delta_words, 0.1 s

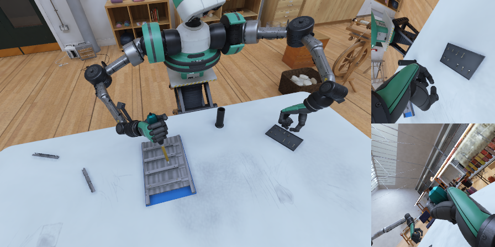R -71 429 445, 96 -16 23, 16 -36 -92, 0, tips 37 65 102, 20 36 71, 6 34 71, -9 29 68, -20 28 67. L 405 571 499, -21 88 -43, 40 -32 -86, 0, tips 17 -36 106, 18 -58 108, 6 -44 74, -10 -40 66, -21 -39 59. Base. Camera 694, -4 71 70, 100 5 0

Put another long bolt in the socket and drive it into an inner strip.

R left 22 up 4 near 25 tipaway 4 cw 4 tipleft 3t498507495i502509482m500510483r499511483l499511481 L right 23 down 20 away 22 tipaway 9 tipright 3t500500500i500500500m500500500r500500500l500500500 B500500500
